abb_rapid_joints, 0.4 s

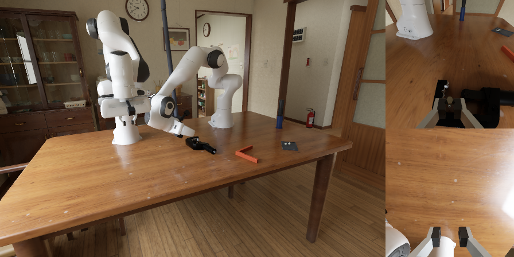R joints 12 -15 -14 151 -5 43 -4, 470 -372 990, 0 1 -100, 10 -99 -1, 26. L joints 50 46 16 95 -22 104 -3, 310 -24 847, -15 87 -46, 98 17 1, 11. Camera 1354 -440 1218, -88 37 -30, 39 92 -3
T_ROB_R: MoveAbsJ [11.6,-14.9,-13.8,151.3,-4.9,43.3,-4.2], vmax, fine, tool0;
T_ROB_R: g_MoveTo 25.5;
T_ROB_L: MoveAbsJ [50.3,45.9,15.9,95.2,-22.3,103.5,-3.3], vmax, fine, tool0;
T_ROB_L: g_MoveTo 10.8;

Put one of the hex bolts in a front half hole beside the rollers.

T_ROB_R: MoveAbsJ [11.6,-14.9,-13.8,151.2,-4.9,43.3,-4.2], vmax, fine, tool0;
T_ROB_L: MoveAbsJ [52.4,52.3,15.4,87.7,-18.0,108.9,0.3], vmax, fine, tool0;
T_ROB_L: g_MoveTo 0.0;
